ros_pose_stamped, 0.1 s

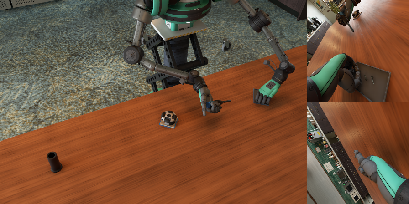R 578 -123 901, 87 26 42, 49 -33 -81, 0, tips 65 95 80, 22 47 79, 5 46 78, -11 43 76, -30 53 79. L 541 193 759, 0 -1 -100, -18 98 -1, 0, tips 17 -39 106, 19 -52 107, 6 -43 74, -10 -40 65, -21 -39 59. Base. Camera 1253 -804 1810, -63 32 -70, 44 90 2
right_pose: {position: {x: 0.5779, y: -0.1231, z: 0.9005}, orientation: {x: -0.495, y: 0.212, z: -0.646, w: 0.540}}
right_gripper: {position: 0.0000}
right_thumb: {thumb_x: 0.0647, thumb_y: 0.0954, thumb_z: 0.0796}
right_index: {index_x: 0.0220, index_y: 0.0473, index_z: 0.0787}
right_middle: {middle_x: 0.0051, middle_y: 0.0460, middle_z: 0.0778}
right_ring: {ring_x: -0.0115, ring_y: 0.0434, ring_z: 0.0758}
right_little: {little_x: -0.0300, little_y: 0.0526, little_z: 0.0789}
left_pose: {position: {x: 0.5409, y: 0.1930, z: 0.7586}, orientation: {x: 0.091, y: -0.996, z: 0.004, w: 0.001}}
left_gripper: {position: 0.0000}
left_thumb: {thumb_x: 0.0174, thumb_y: -0.0386, thumb_z: 0.1063}
left_index: {index_x: 0.0191, index_y: -0.0522, index_z: 0.1074}
left_middle: {middle_x: 0.0065, middle_y: -0.0434, middle_z: 0.0735}
left_ring: {ring_x: -0.0099, ring_y: -0.0401, ring_z: 0.0655}
left_little: {little_x: -0.0212, little_y: -0.0392, little_z: 0.0591}
base: {forward: 0.0000, left: 0.0000, turn_left: 0.000}

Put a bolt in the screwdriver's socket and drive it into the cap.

right_pose: {position: {x: 0.5781, y: -0.1230, z: 0.9009}, orientation: {x: -0.496, y: 0.214, z: -0.645, w: 0.540}}
right_thumb: {thumb_x: 0.0640, thumb_y: 0.0957, thumb_z: 0.0796}
right_index: {index_x: 0.0220, index_y: 0.0476, index_z: 0.0763}
right_middle: {middle_x: 0.0050, middle_y: 0.0471, middle_z: 0.0747}
right_ring: {ring_x: -0.0117, ring_y: 0.0442, ring_z: 0.0731}
right_little: {little_x: -0.0298, little_y: 0.0529, little_z: 0.0795}
left_pose: {position: {x: 0.5409, y: 0.1932, z: 0.7579}, orientation: {x: 0.090, y: -0.996, z: 0.003, w: 0.001}}
left_thumb: {thumb_x: 0.0184, thumb_y: -0.0431, thumb_z: 0.1038}
left_index: {index_x: 0.0203, index_y: -0.0483, index_z: 0.1055}
left_middle: {middle_x: 0.0065, middle_y: -0.0434, middle_z: 0.0705}
left_ring: {ring_x: -0.0099, ring_y: -0.0401, ring_z: 0.0626}
left_little: {little_x: -0.0212, little_y: -0.0392, little_z: 0.0565}
